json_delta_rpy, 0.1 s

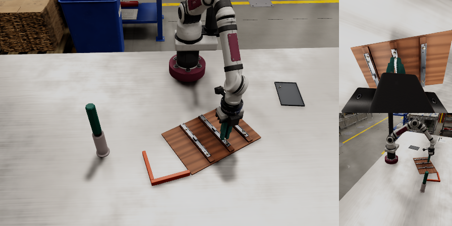R 440 100 803, 0 0 -100, 25 -97 0, 6. Camera 1082 -115 1591, -70 2 -72, 3 100 0

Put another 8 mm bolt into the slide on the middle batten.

{"arm": {"position": {"x": -0.6, "y": 0.0, "z": -1.9}, "grip": 0.00}}
